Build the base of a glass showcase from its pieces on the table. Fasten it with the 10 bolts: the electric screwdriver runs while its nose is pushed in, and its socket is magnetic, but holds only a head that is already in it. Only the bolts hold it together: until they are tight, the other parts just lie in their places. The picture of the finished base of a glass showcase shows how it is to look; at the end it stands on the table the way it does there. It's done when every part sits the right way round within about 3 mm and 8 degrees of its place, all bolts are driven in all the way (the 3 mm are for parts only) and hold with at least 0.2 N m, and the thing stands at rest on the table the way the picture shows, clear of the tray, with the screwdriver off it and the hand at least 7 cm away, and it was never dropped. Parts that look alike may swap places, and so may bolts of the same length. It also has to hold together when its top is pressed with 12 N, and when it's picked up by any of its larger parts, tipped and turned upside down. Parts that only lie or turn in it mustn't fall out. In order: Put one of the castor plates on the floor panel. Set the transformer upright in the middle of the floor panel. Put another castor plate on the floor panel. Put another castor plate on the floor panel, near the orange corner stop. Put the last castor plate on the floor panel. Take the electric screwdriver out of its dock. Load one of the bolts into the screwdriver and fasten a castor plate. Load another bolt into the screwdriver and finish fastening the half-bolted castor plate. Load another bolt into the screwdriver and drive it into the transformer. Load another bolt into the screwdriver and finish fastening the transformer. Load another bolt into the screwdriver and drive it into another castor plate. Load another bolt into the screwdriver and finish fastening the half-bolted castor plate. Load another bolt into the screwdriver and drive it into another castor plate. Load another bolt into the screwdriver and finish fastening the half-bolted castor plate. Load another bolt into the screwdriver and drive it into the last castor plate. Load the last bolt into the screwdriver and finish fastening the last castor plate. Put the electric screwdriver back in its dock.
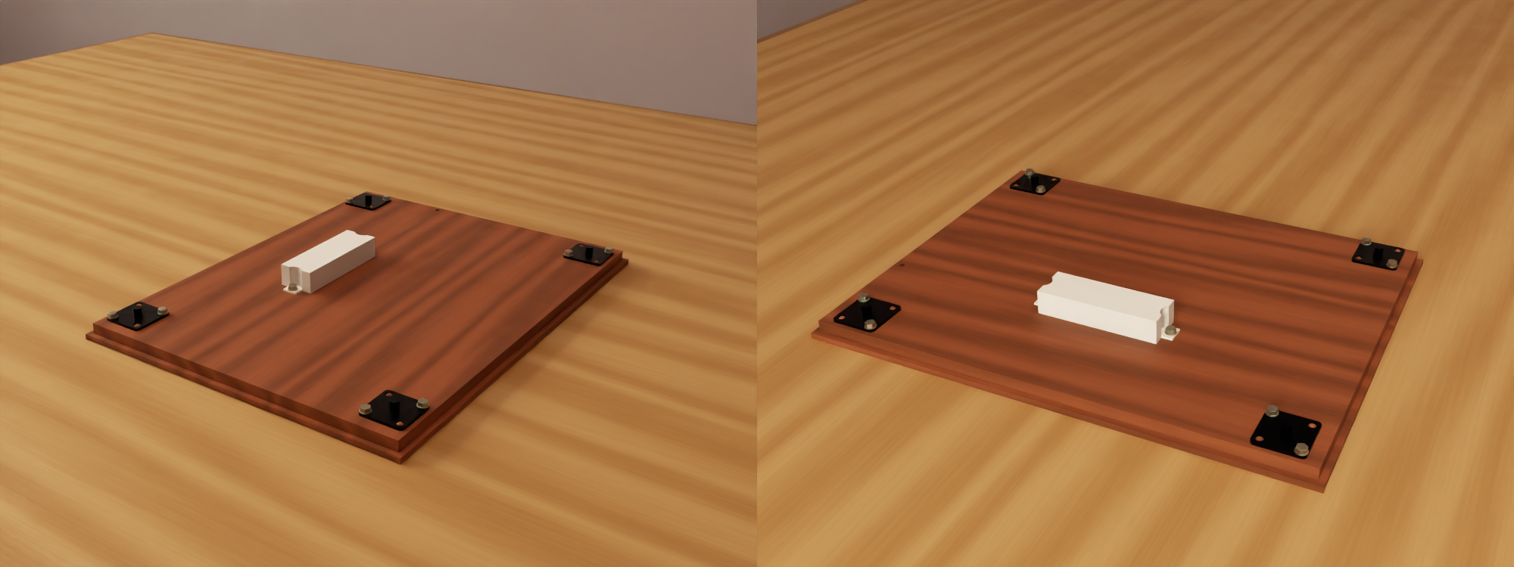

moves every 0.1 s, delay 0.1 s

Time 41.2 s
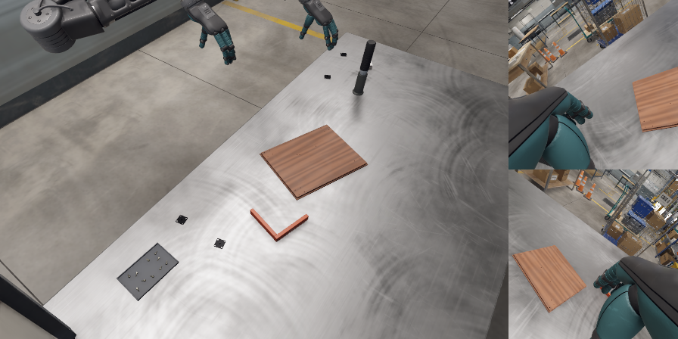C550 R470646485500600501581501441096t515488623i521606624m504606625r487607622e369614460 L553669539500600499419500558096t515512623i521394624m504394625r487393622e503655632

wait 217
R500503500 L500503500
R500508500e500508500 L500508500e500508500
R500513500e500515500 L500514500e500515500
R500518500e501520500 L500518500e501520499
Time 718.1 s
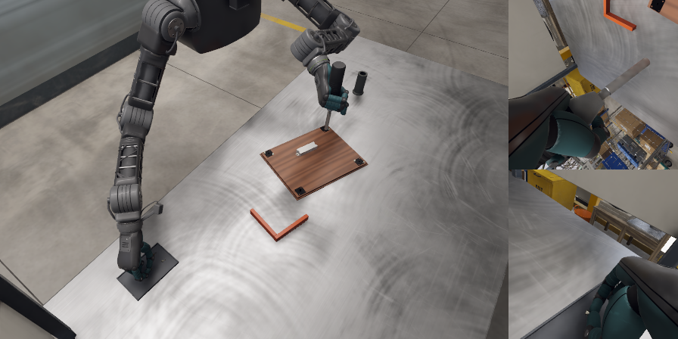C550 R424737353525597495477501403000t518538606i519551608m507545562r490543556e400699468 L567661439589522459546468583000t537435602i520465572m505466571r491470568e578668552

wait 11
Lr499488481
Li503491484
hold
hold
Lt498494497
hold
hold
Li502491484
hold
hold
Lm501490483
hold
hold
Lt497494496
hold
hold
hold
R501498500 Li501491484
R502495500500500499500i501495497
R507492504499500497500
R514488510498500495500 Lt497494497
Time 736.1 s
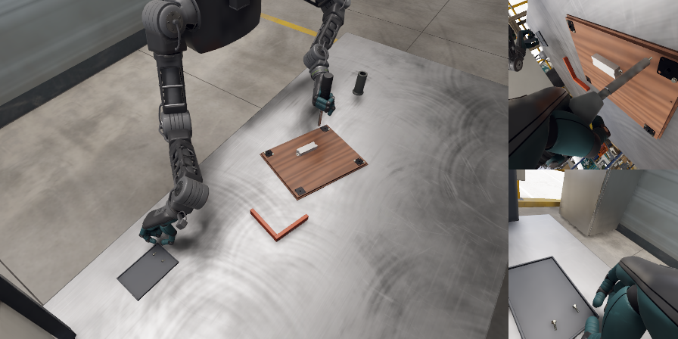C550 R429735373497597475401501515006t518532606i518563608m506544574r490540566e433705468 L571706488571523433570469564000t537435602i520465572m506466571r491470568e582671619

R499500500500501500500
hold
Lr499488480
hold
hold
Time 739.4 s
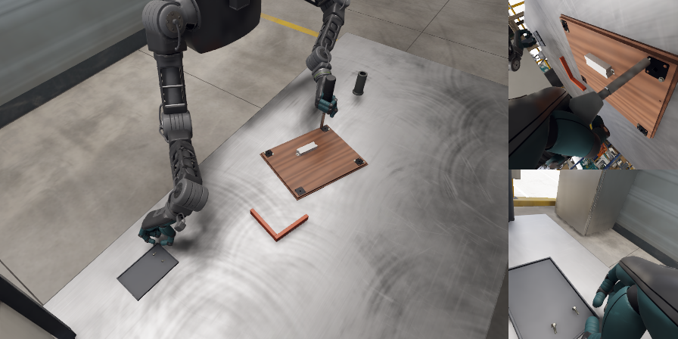C550 R429735373496597476402501518006t518532606i518563608m506544574r490540566e433704467 L574709489571523433570469564000t537434601i519465572m505466571r491470568e582671620

L500508500
hold
R500500500 L500505500500500500500m501490483
hold
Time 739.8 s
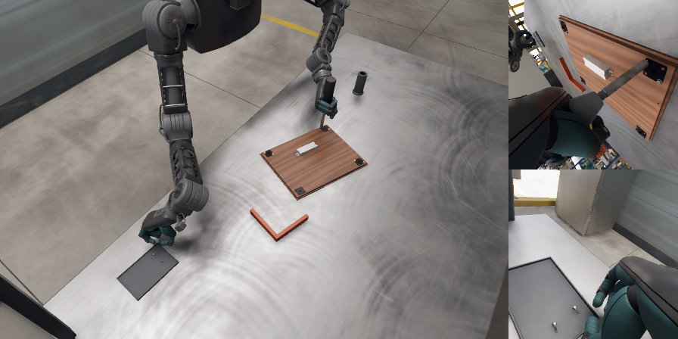C550 R429735373496597476402501518006t518532606i518563608m506544574r490540566e433704467 L574710488571524433571469564000t537435601i519465572m505466571r491470568e582671620

hold
hold
R499500500
hold
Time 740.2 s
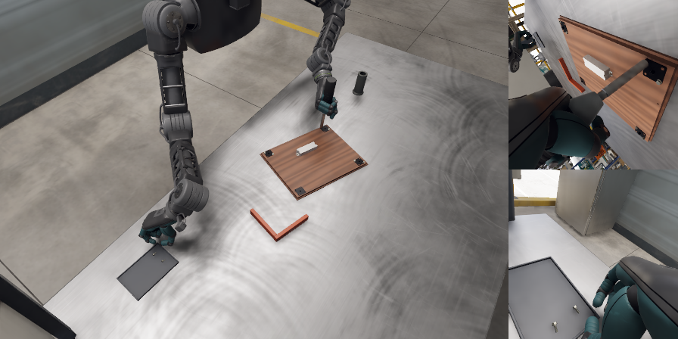C550 R429735373496597476402501518006t518532606i518563608m506544574r490540566e434704467 L574711488570525433571469563000t537435601i519465572m506466571r491470568e582671619

L500504501
Le493508504
hold
L499505501r500488481
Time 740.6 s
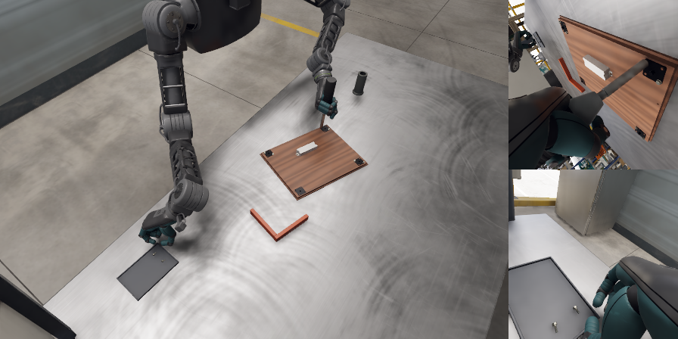C550 R429735373496597476402501518006t518532606i518563608m506544574r490540566e434704467 L574711488570525433571469564000t537435601i519465572m506466571r491470568e581672620

L500505501
L500505501
hold
hold
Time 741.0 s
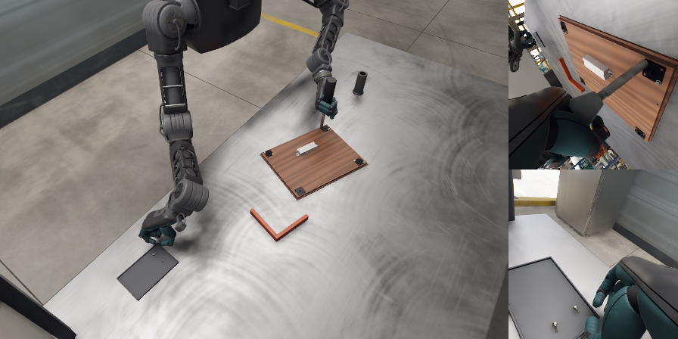C550 R429735373496597476402501518006t518532606i518563608m506544574r490540566e434704467 L574711488570525433571469564000t537435601i519465572m506466571r491470568e581672620

L499505501
Lt497494497
L500505501
hold
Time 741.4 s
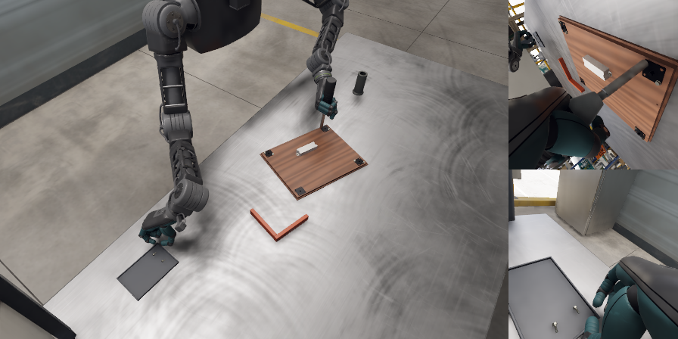C550 R429735373496597476402501518006t518532606i518563608m506544574r490540566e434704467 L574711488571525433571469564000t537435601i519465572m506466571r491470568e581672620

L500505501i503491485
hold
L499505501
hold
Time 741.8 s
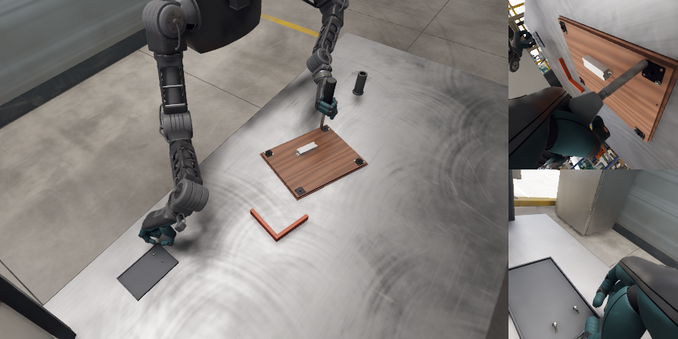C550 R429735373496597476402501518006t518532606i518563608m506544574r490540566e434704467 L574711488570525434571469564000t537435602i520465572m506466571r491470568e581672620

L499506501
hold
Lm500490482
hold
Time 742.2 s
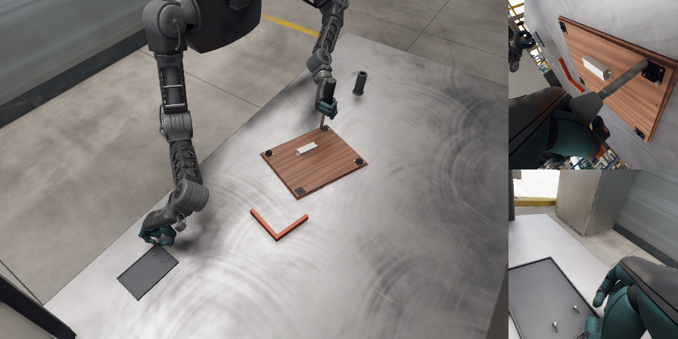C550 R429735373496597476402501518006t518532606i518563608m506544574r490540566e434704467 L574711488570525433571469564000t537435602i520465572m506466571r491470568e581673620

Li502491484r499488480
hold
hold
hold
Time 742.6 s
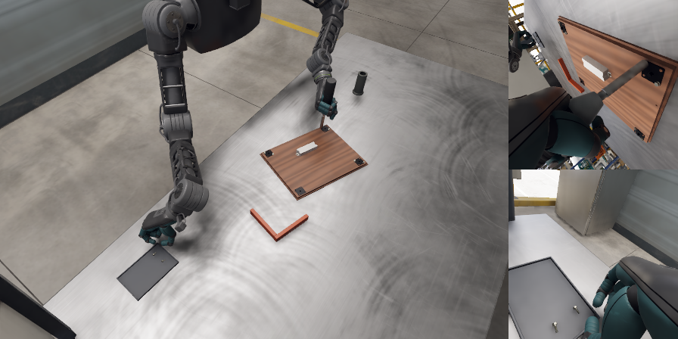C550 R429735373496597476402501518006t518532606i518563608m506544574r490540566e434704467 L574711488570525434571469564000t537435602i520465572m505466571r491470567e581673620

Lr499488481
hold
hold
Lm501490483
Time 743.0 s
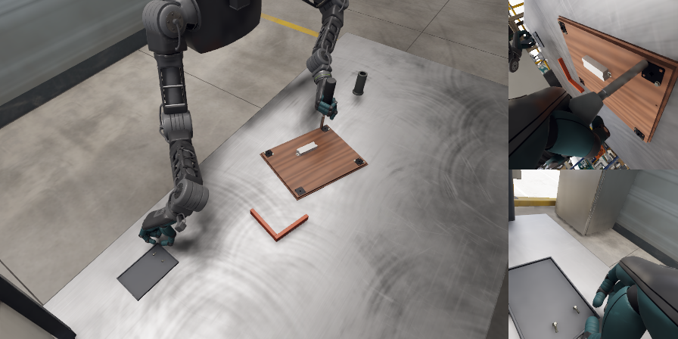C550 R429735373496597476402501518006t518532606i518563608m506544574r490540566e434704467 L574711488571525434571469564000t537435602i520465572m505466571r491470567e581673620

hold
hold
hold
hold
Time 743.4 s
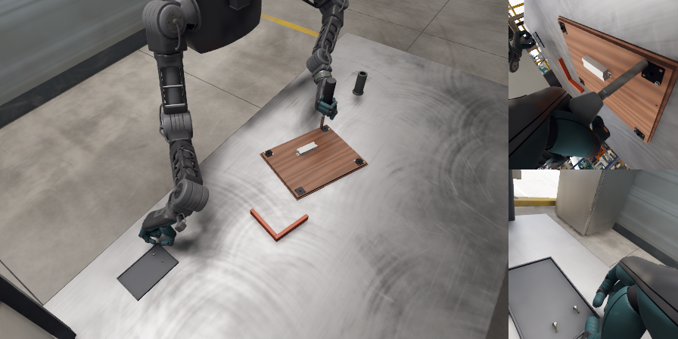C550 R429735373496597476402501518006t518532606i518563608m506544574r490540566e434704467 L574711488570525434571469564000t537435602i520465572m505466571r491470567e581673620

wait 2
R498501499t500501500i500499500 Li502491485
R495505495500501500500
R491509492500503500500
R490512492500503500500t500503499i500497499m500500498r500500498
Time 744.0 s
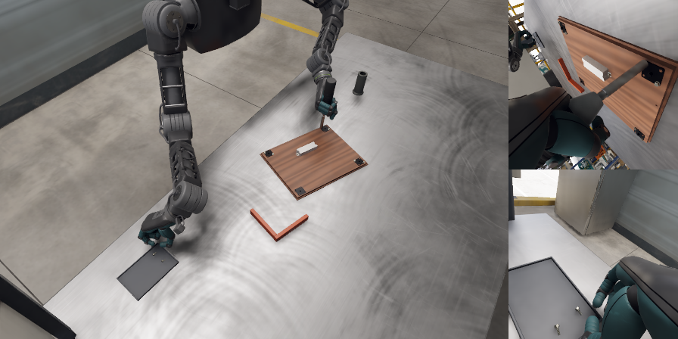C550 R428737371496597476402501519005t518533606i518562608m506544574r490540566e434704466 L574711488570525434571469564000t537435602i520465572m505466571r491470567e581673620

R492512494500502500500m500500497r500500497
R496509497i500497499m500500497r500500497 Lt498494497
R499506499t500502499m500500497r500500497
R500503500t500499501i500501501m500500502r500500503
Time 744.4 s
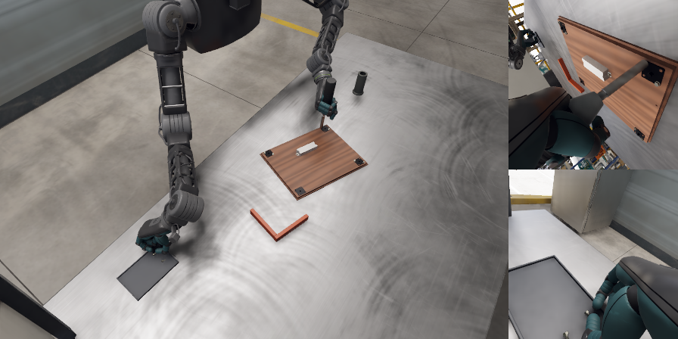C550 R425741369495597476402501522001t518535605i518559607m506544571r490540563e434703464 L574711488570525434571469564000t537435602i520465572m505466571r491470567e581673620

R500502499t500502501i501496501m500500504
Rt500503501 Lr500488481
R499500499i500495500
R499500499500497500500t500503500i500495499 Lt497493496
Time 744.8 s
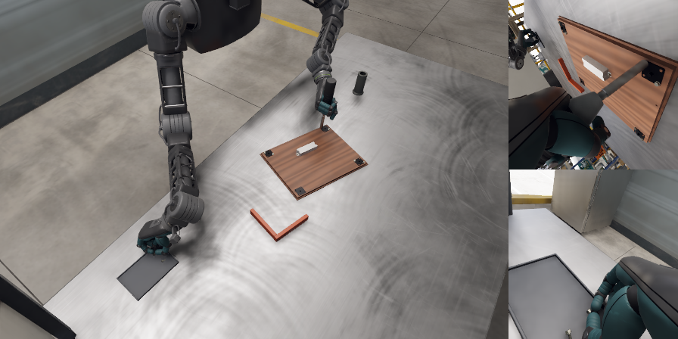C550 R426742369495597476402501522000t518538606i519556608m506544574r490540566e434703464 L574711488570525434571469564000t537435602i520465572m505466571r491470567e581673620

R498501497500493500500t500503500
R496501497500490500500t500503500
R495502496500487500500t500503500i500498500
R496502495500486500500t500500499i500498499
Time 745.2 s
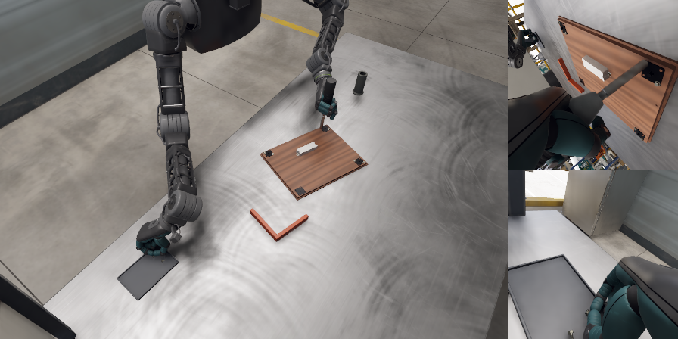C550 R425742367498597476401501511000t518541606i519553608m506544574r490540566e432703465 L574711488570525433571469563000t537435602i520465572m506466571r491470567e581673620

R497502494500486500500t500502499i501496498m500500497r500500498
R498501494500487500500r500500497
R498500494500487500500m500500497r500500497 Lr499488481
R498500494500488500500m500500497r500500497e485500502
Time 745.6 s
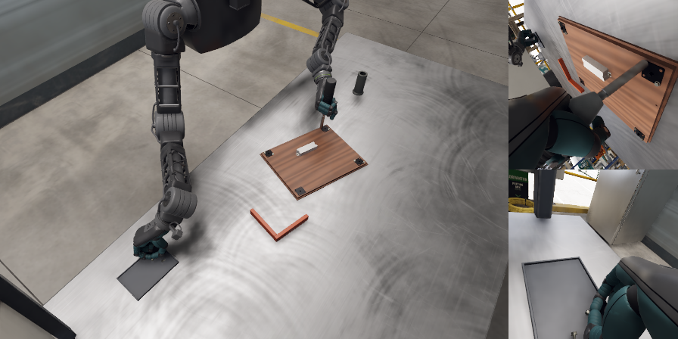C550 R424742365503597476400501491000t518541606i519552608m506544571r490540564e427704467 L574711488570525433571469563000t537435602i520465572m506466571r491470567e581673620

R497500494500488500500m500500497r500500497 Lt497493495
R497500494500489500500m500500497
R498500494500491500500m500500497r500501498
R499500496500493500500
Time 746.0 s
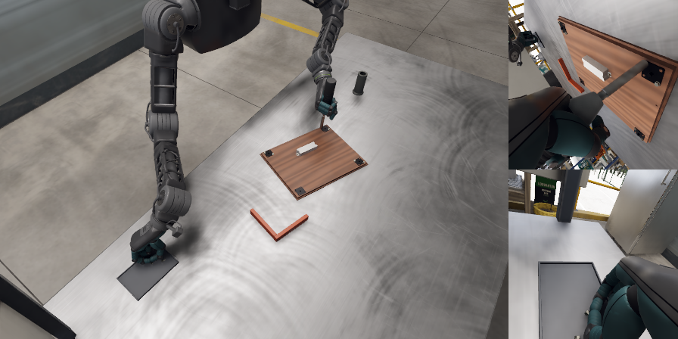C550 R423742362507597477403500474000t517541606i519552608m506544568r490540560e421704468 L574711488570525433571469563000t537434601i520465572m505466571r491470567e581673620

R499500498499495500500
Rt500499499i499501499m500500503r500500502 Lt497494497
R499501500500499500500t500496500i499505500m500500506r500499505
Rt500495500i499507500m500500503r500499506
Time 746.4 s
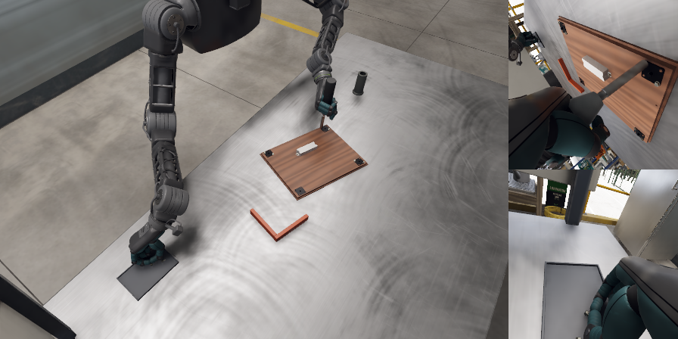C550 R423742361508597477405500469000t517540606i519553607m506543568r490541561e420704468 L574711488570525433571469563000t537434601i520465572m505466571r491470567e581673620

Rm500500502
Rt500497501m500500502r500500502
R499499500t500497501
R499497501m500500502
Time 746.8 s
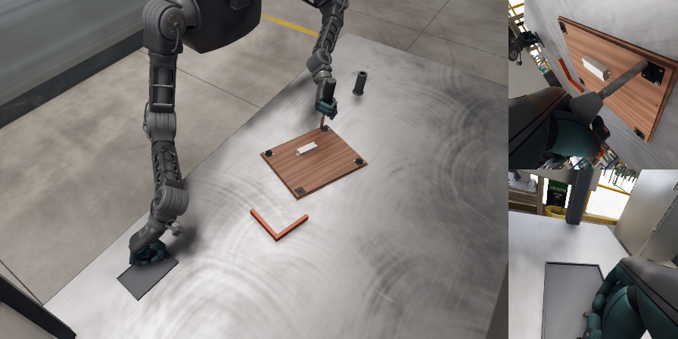C550 R423742361508597477405500468001t517535606i518559608m506543572r490540566e420704468 L574711488570525433571469563000t537435602i520465572m505466571r491470567e581673620

R500494503t500495500i499504500m500500502
R502491509499500500500t500497500
R503490514
R502493515499500499500 Lm500490483
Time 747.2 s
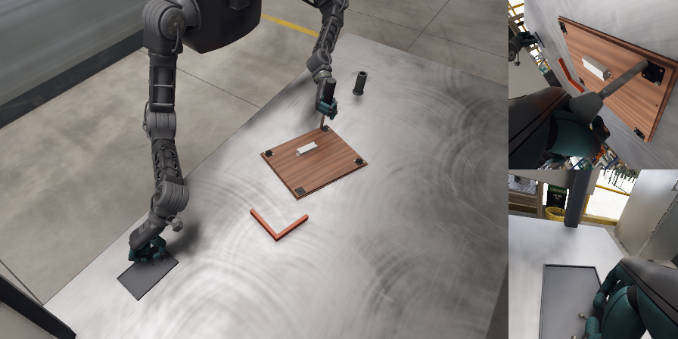C550 R424739363508597476405500468007t517531606i518562608m507543574r490540566e419705470 L574711488570525433571469563000t537435602i520465572m505466571r491470567e581673620

R501496512 Lt497494497
R500498506
R500499502
hold
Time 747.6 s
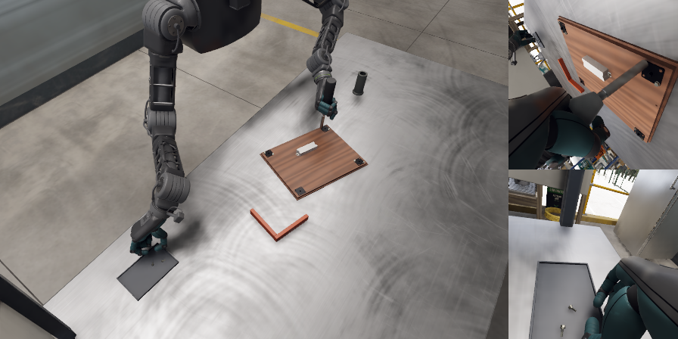C550 R424737367509597475405501468007t517531606i518563608m507543574r490540566e418706474 L574711488570525433571469564000t537435602i520465572m505466571r491470567e581673620

R500500500
Lm501490483
hold
hold
Lt497494496
hold
hold
hold
hold
hold
Lr500488482
hold
hold
hold
hold
Lt497495497
hold
hold
Lr499488481
hold
hold
hold
Lt497495498
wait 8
Lt497494496
hold
hold
hold
hold
hold
Rt500502500i500498500
R499502495500498500500t500502499i500498499m500500499 Lt498495497
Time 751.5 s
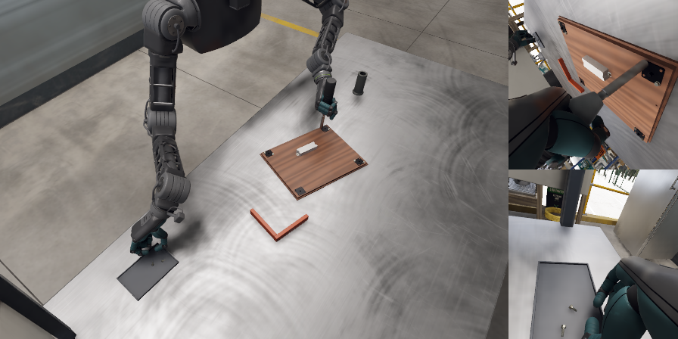C550 R425737367509597475405501468007t517531606i518563608m507543574r490540566e419706474 L574711488570525433571469564000t537435601i520465572m505466571r491470568e581673620

R499505489500496500500t501504498i501496498m500500497r500500497
R499508486500494500500t501505498i501496498m500500497
R499510486500494501500i501496499m500500497r500500497
R499509490500496501500t500503499m500500497r500500497
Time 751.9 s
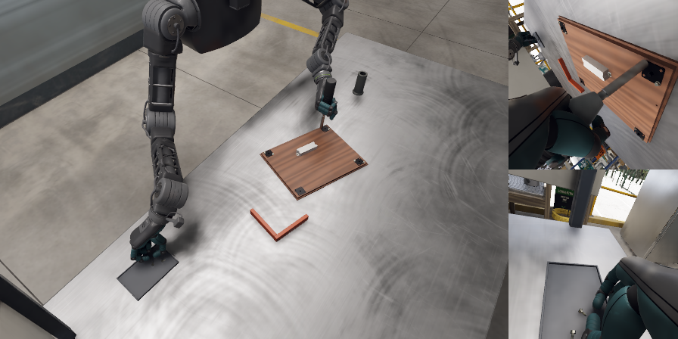C550 R425740363510597476407501462000t518536605i519559606m507543571r490540563e418705472 L574711488570525433571469564000t537435601i520465572m505466571r491470568e581673620

R500507496t500502500i500498500m500500497r500500497
R500506500t500502500i500498500m500500497r500500497
R500507502t499497502i499502502m500500506r500500505
Ri499503502
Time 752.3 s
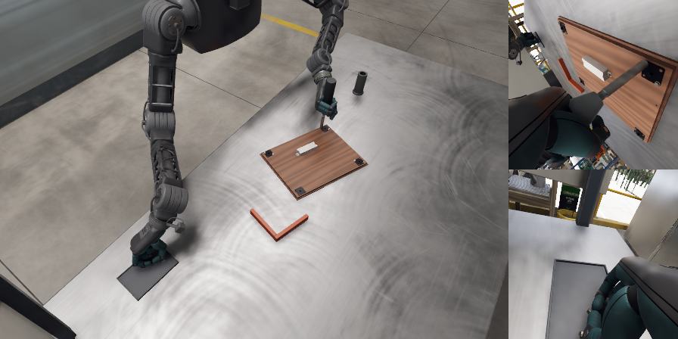C550 R425743361510597477408500460000t518538604i519556606m507543568r490540560e418705470 L574711488570525433571469564000t537435601i520465572m505466571r491470568e581673620

hold
Rt499496502i499503502 Lt497494497
hold
Rt500496502i499503502
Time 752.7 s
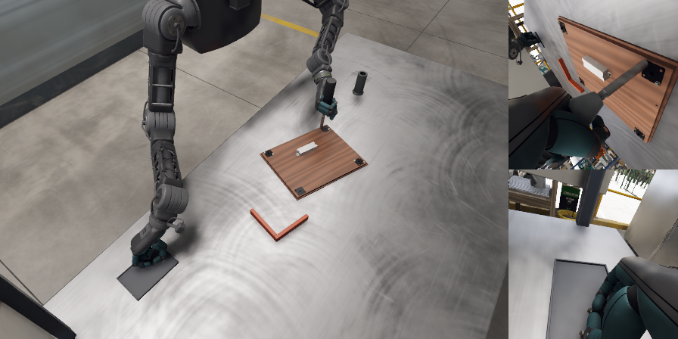C550 R425742361510597476408500460000t517536605i518558607m507543574r490540566e418705470 L574711488570525433571469563000t537435601i520465572m505466571r491470568e581673620

Rt500497502i499503502
Ri499503502
hold
Rt500497503i499503502 Li501491485
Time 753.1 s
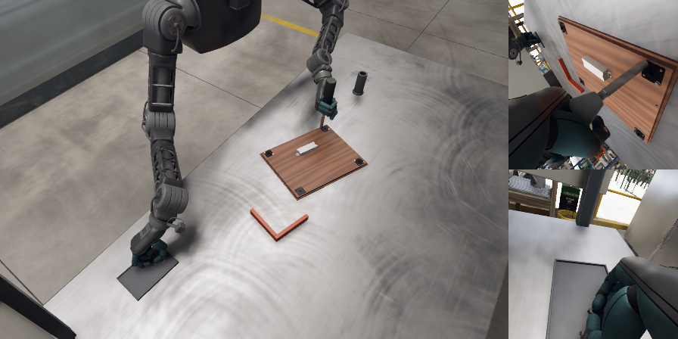C550 R425742361510597476408500460001t517535606i518559608m507543575r490540566e418705470 L574711488570525433571469563000t537435602i520465572m505466571r491470568e581673620

hold
Rt500502502i500497501
Rt500504500i501495500
R500505501i501494500 Li502491485
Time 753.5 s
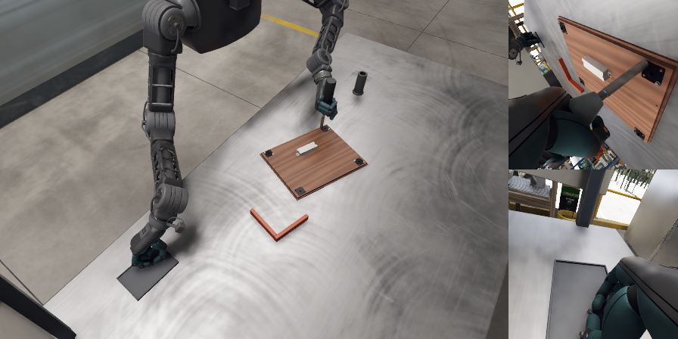C550 R425742361510597476408500460000t518536607i518558609m507543575r490540566e418705470 L574711488570525433571469563000t537435602i519465572m505466571r491470568e581673620

Ri501495500
R500504500i500496500
Rt500501501
Rt500499500i500499500
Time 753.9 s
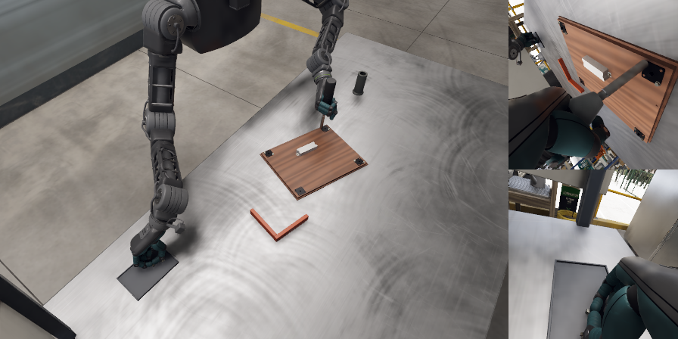C550 R425742360510597476408500460000t517539606i519552608m507543575r490540566e418705470 L574711488570525433571469563000t537435602i519465572m505466571r491470568e581673620

Rt501501499i501498499m500500498r500500499
Rt501504498i501496497m500500497r500500497
R501501502m500500497
R501498502i500495498m500500497r500500497
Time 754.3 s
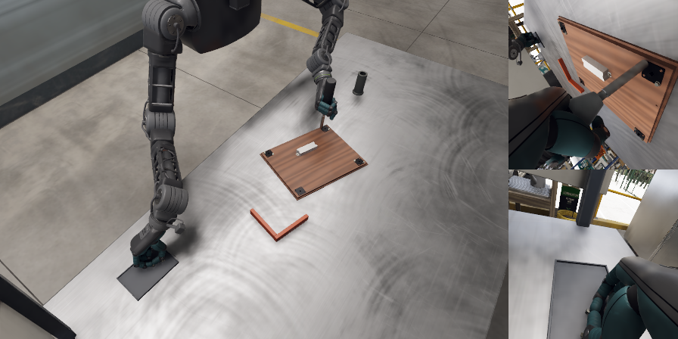C550 R425742360510597476408500460000t518539605i520552607m507543572r490540564e418705470 L574711488570525433571469563000t537435602i519465572m505466571r491470568e581673620

R500494501m500500497r500500497 Lr499488480
R499490500m500500497
R498488500m500500497r500500497
R499488501i501496497m500500497 L500506501
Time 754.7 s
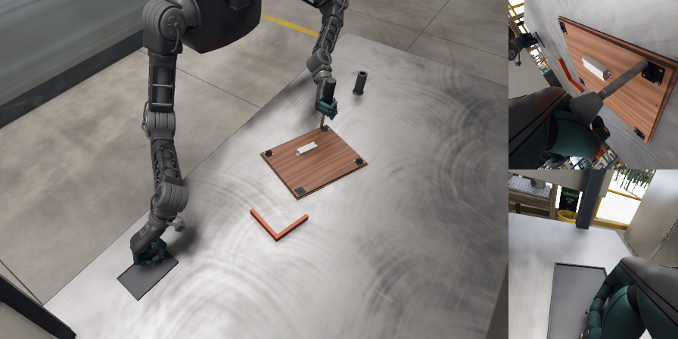C550 R425740361510597476408500460000t518539606i519551608m507544569r490540560e418705470 L574711488570525433571469564000t537435602i519465572m505466571r491470568e581673620

R499492501m500500497r500501497
R499497500m500500497 L500506501499500499500
Rm500500497r500501498
Rm500501498r500501499
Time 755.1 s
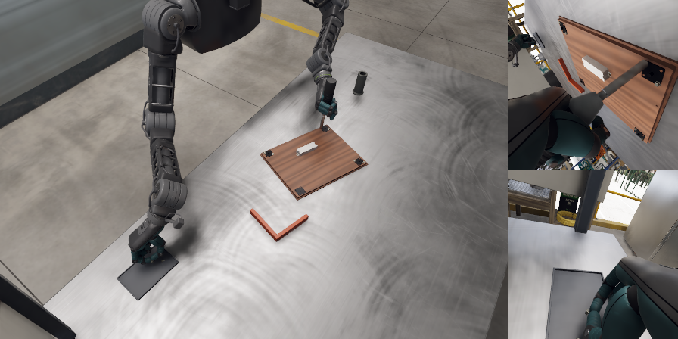C550 R425737361510597476408500460000t518539606i519551608m507544565r490541557e418705469 L574712488570525433571469563000t537435602i519465572m505466571r491470568e581673620

Rr500501499 Lt497494497
Rr500502499 Li503491485r500488480
hold
hold
hold
hold
Li502491485
L499505501
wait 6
Lt497493496
hold
hold
R500499501
R501497501499499499500
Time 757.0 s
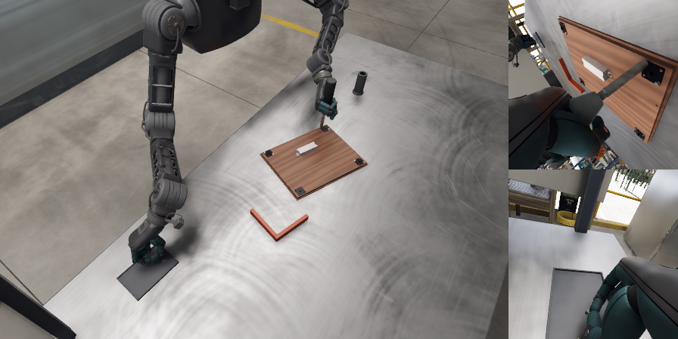C550 R425737361510597476408500460000t518539606i519551608m507545563r490544556e418704469 L574711488570525433571469563000t537435602i520465572m505466571r491470568e581673620

R503494503499497499500 L499504501
R508490508497492498500e490503511 L499503501
R514488512495487497500 L499501501
R521487517493481495500 L497499500500500498500
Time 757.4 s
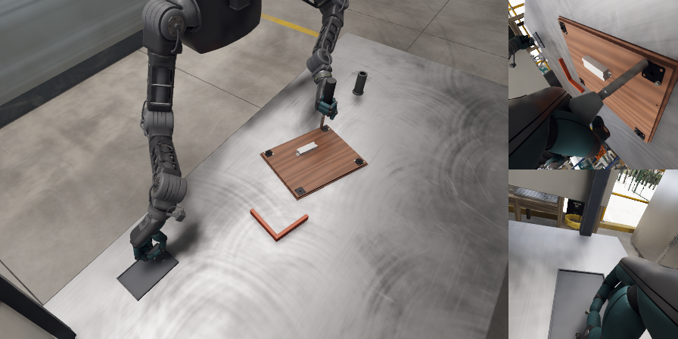C550 R428733363514596474412501453000t518539606i519551608m507545563r490544556e416705472 L574711488570525433571469563000t537435602i520465572m505466571r491470568e581673620

R528486521492477493500 L495498499500500496500
R533486524491474491500e478503535 L493499498501500494500r499488480
R536488524490473490500 L490499497502500492500
R537489524491472489500 L488499495503500489500
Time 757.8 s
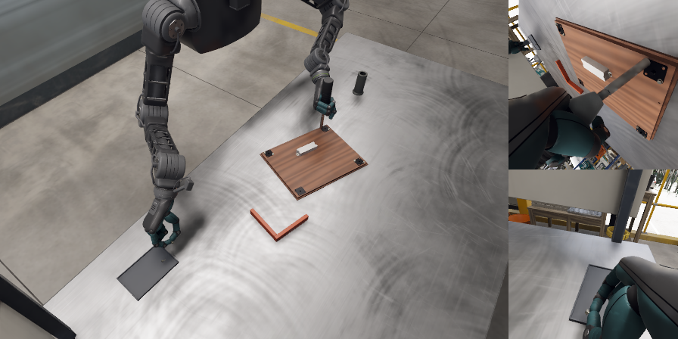C550 R439728370531591471429501429000t518539606i519551608m507545563r490544556e409707484 L573710488571522433569465563000t537435602i520465572m506466571r491470568e581673619

R537489524492472488500t500504497e474493523 L487500495504500488500
R536489524493473486500 L486500495505500487500
R536489524494473485500 L486500495505500486500
R539488524496473485500 L487499495505500487500
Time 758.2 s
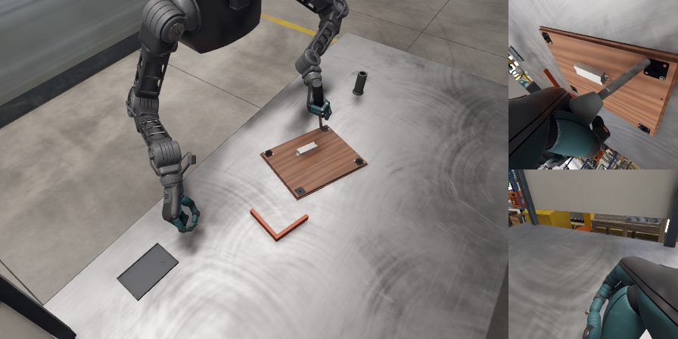C550 R458723382559578480467501406000t518539605i519551607m507545563r490544556e399705495 L567709486574512434561448559000t537435602i520465572m506466571r491470568e580677613

R541488524497473484500 L490496496504499489500t498494495
R541489523499473483500 L492491495503499492500
R541490524500474483500 L495485493503499495500
R543490523502475484500 L497480489502498498500
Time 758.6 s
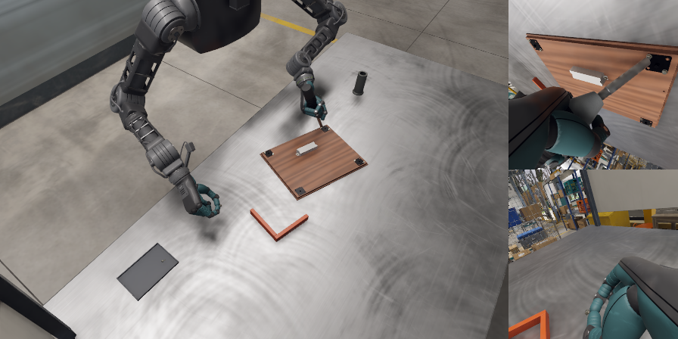C550 R475717394578563504505500400000t518539605i519551607m507545563r490544556e388699492 L563707484576504435552436557000t537434600i520465572m506466571r491470568e579681607

R544491523503476484500 L499476485500497501500t497495498
R543491523505477484500t500504498 L500474480499496504500
R544490524506477484500t500505498 L502473478498496507500e503500472
R546490525507478485500 L502471476497495508500i502491484
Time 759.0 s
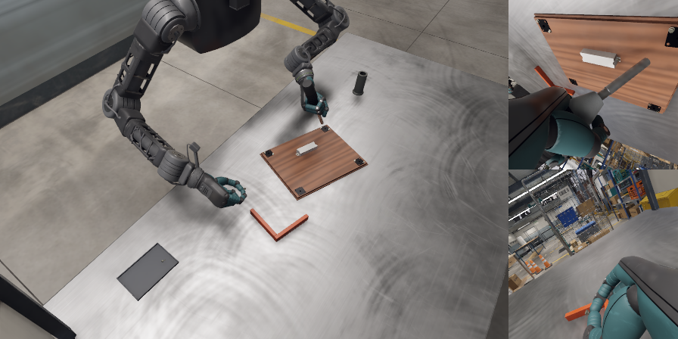C550 R494712405583543535539500408000t517539605i519551607m507545563r490544556e386695482 L562697477579505439550437560000t537434601i520465572m506466571r491470568e580682599

R548490525508479485500 L503470474496494508500m500490483
R547490524509480486500i501495497 L502470471496494508500
R546490523510481487500 L503469469496494508500
R546492525510482488500 L503469468496494508500
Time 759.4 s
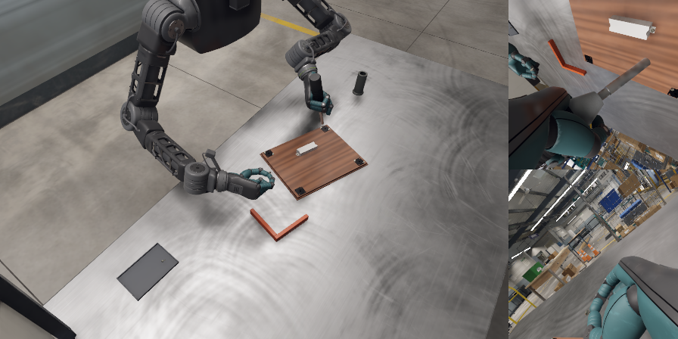C550 R513707417575520563564499424000t517539605i519551608m507545563r490544556e401702475 L564685466583510445551447567000t537434601i520465572m505466571r491470568e579683585

R546494527511483489500 L503470469496494508500
R546494528512484490500 L503471470496494508500t497495498
R545494528513485491500 L503472469495494508500
R545493528512487491500 L504473469495494507500
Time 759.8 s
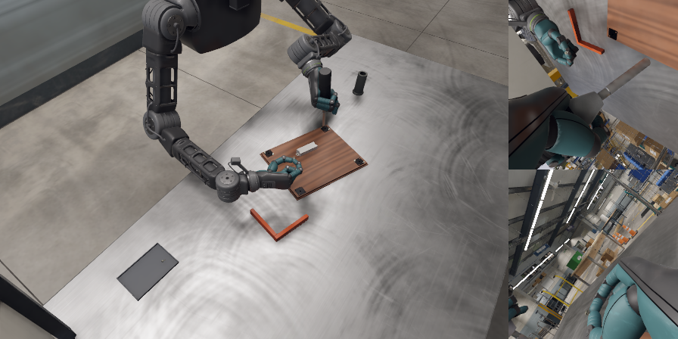C550 R532703429558496581581499441000t517539605i519551608m507545563r490544556e420705470 L565673453586516452550457575000t537435602i520465572m505466571r491470568e577682569

R543492528511488492500 L504474471495495507500
R538492527509491495500 L503477476496496506500i501491484
R530493524506494497500e520498499 L501483481497497505500
R520494521504497498500e506498497 L500489487498498503500
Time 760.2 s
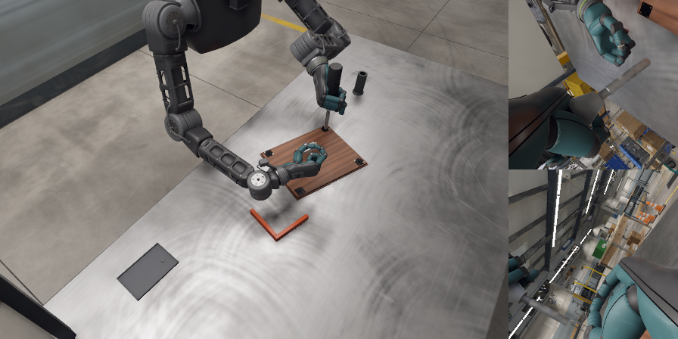C550 R548699441544478587589498455000t517539605i519551608m507545563r490544556e438706470 L567663442588520457547466582000t537435602i519465572m505466571r491470568e573678555

R512494517 L499494491499499502500
R507495514
R504497510 L500499499500500501500
R502498504 Li502491484
